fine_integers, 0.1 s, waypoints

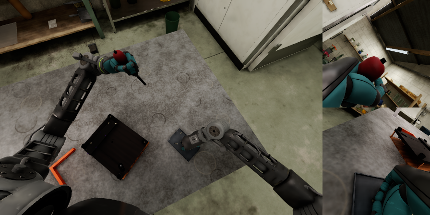R 331 -85 -3, -1 -6 -100, -66 75 -4, 0, tips 18 39 104, 19 53 105, 7 43 64, -10 42 57. L 411 207 371, -52 -84 16, -84 47 -28, 0, tips 35 -64 102, 20 -38 67, 6 -38 67, -10 -35 61. Base. Camera 211 22 737, 33 14 -93, 40 -92 0
33074,-8518,-323,11039,-29140,773,0,1794,3926,10434,1928,5330,10518,661,4326,6440,-983,4157,5693,41121,20699,37122,5318,-14047,10714,0,3488,-6424,10221,2030,-3846,6686,577,-3775,6657,-953,-3479,6084,0,0,0

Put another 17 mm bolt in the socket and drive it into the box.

32935,-8315,-441,11044,-29141,645,0,1792,4123,10326,1918,5163,10483,660,4420,6333,-982,4197,5628,41126,20700,37173,5398,-14079,10721,0,3403,-6629,10077,2205,-4567,5611,459,-4469,5856,-1021,-4247,5468,-10,-15,1
